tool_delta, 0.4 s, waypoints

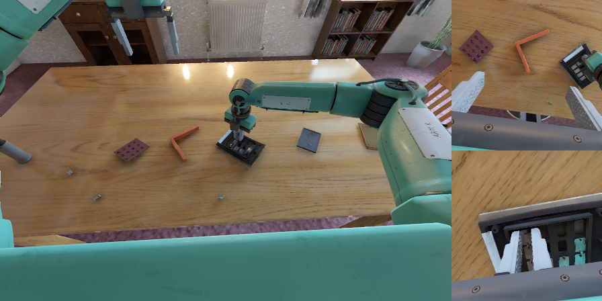R 53 546 465, 0 100 0, 82 0 -58, 14. L -191 210 475, 0 100 0, 100 0 5, 110. Base. Head -3 54. Camera 574, 0 81 58, 100 0 0

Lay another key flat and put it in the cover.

R499499500500500499515 L500500499 B500500500
